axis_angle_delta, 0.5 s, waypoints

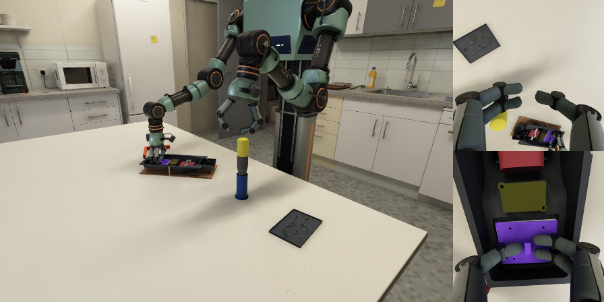R 572 -202 787, 0 1 -100, 74 67 1, 16, tips 0 -18 129, 12 15 130, -12 15 130. L 542 274 1027, 25 1 -97, 89 -41 22, 18, tips 0 18 129, 12 -17 130, -12 -17 130. Base. Camera 981 771 1221, -59 -73 -35, -78 63 0

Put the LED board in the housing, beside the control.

right position: 0.0 0.0 0.2; gripper: 3.0; thumb: 0.0 -0.8 0.1; index: 0.0 0.6 0.1; middle: 0.0 0.7 0.0
left position: 0.0 0.0 0.0; thumb: 0.0 0.0 0.0; index: 0.0 0.0 0.0; middle: 0.0 0.0 0.0
base: 0.0 0.0 0.0
